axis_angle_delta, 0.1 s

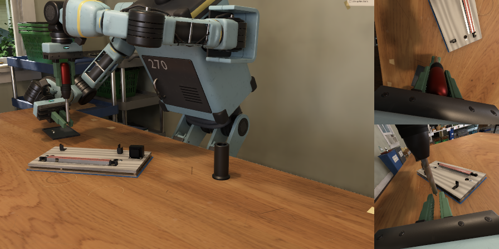R 486 -85 76, 1 93 -36, 100 -1 0, 14. L 486 -72 213, 1 0 -100, 100 -6 1, 33. Base. Camera 1118 1070 409, -69 -67 -26, -69 72 0

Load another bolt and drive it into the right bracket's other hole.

right position: 0.0 0.0 0.0; gripper: 1.5
left position: 0.0 0.0 0.0; gripper: 2.3
